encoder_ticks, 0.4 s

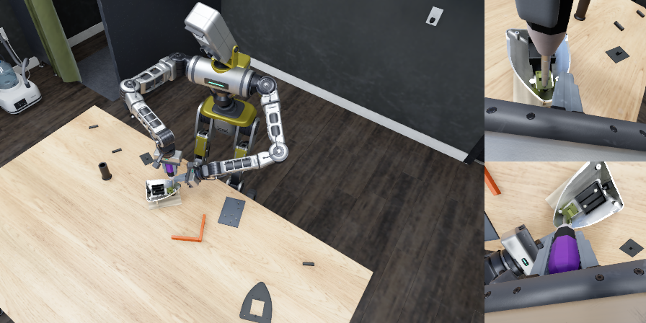R joints 96 19 -101 82 97 -82 52, 488 -58 948, -1 1 -100, 17 -98 -1, 32. L joints 55 31 -84 93 89 -21 146, 457 -57 850, 23 -84 -49, -97 -26 0, 0. Torso joints 417. Base. Camera 1345 524 2222, -62 -19 -76, -35 94 5
3137,2264,899,2977,3153,1115,2635,32,2670,2404,1088,3101,3061,1805,3707,0,417,0,0,2048

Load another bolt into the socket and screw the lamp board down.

3134,2264,898,2976,3151,1116,2635,21,2670,2404,1087,3102,3059,1806,3708,2,418,0,0,2048
